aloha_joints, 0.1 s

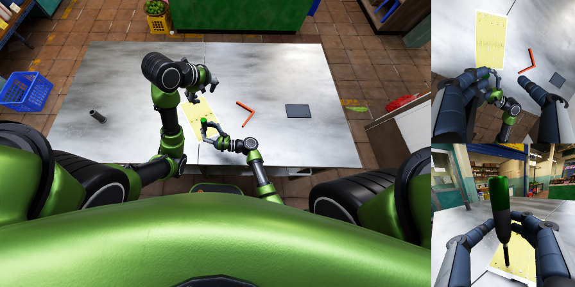R joints -16 -15 99 93 -75 -7, 433 73 899, 63 77 2, 77 -63 -1, 23, tips 0 -21 145, 12 19 146, -12 19 146. L joints -14 17 143 29 -108 152, 475 71 1101, 30 -8 -95, 48 -85 22, 49, tips 0 34 145, 12 -33 147, -12 -32 146. Torso joints 597. Base. Camera 89 3 1577, 36 2 -93, 6 -100 0
[-0.240, 0.291, 2.489, 0.506, -1.886, 2.655, 0.39, 0.000, 0.034, 0.145, 0.012, -0.033, 0.147, -0.012, -0.032, 0.146, -0.284, -0.263, 1.729, 1.623, -1.303, -0.125, 0.18, 0.000, -0.021, 0.145, 0.012, 0.019, 0.146, -0.012, 0.019, 0.146, 0.597, 0.000, 0.000, 0.000]

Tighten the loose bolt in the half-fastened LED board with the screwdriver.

[-0.240, 0.291, 2.489, 0.506, -1.886, 2.655, 0.40, 0.000, 0.034, 0.145, 0.012, -0.033, 0.147, -0.012, -0.033, 0.146, -0.290, -0.258, 1.713, 1.627, -1.298, -0.137, 0.06, 0.000, 0.000, 0.136, 0.012, 0.001, 0.139, -0.012, 0.003, 0.140, 0.597, 0.000, 0.000, 0.000]
